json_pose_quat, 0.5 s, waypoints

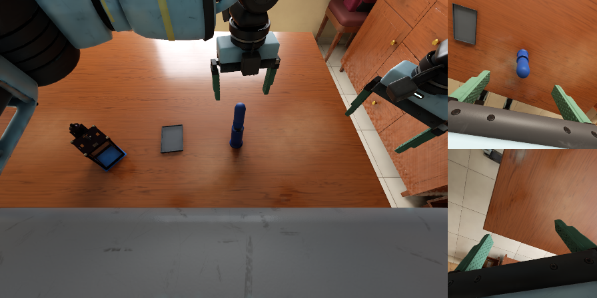R 409 -329 993, 0 1 -100, 81 58 0, 110. L 514 -44 999, -1 0 -100, 17 -99 0, 110. Base. Head 0 60. Camera 177 0 1303, 50 0 -87, 0 -100 0
{"right": {"position": [0.409, -0.329, 0.993], "rotation": [0.001, -0.457, -0.889, -0.002], "gripper": 0.110}, "left": {"position": [0.514, -0.044, 0.999], "rotation": [0.001, -0.996, -0.084, 0.003], "gripper": 0.110}, "base": [0.000, 0.000, 0.000], "head": [0.000, 1.048]}

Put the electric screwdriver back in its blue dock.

{"right": {"position": [0.409, -0.330, 0.992]}, "left": {"position": [0.515, -0.044, 1.010], "rotation": [0.003, -0.996, -0.084, 0.005]}, "head": [-0.003, 1.045]}
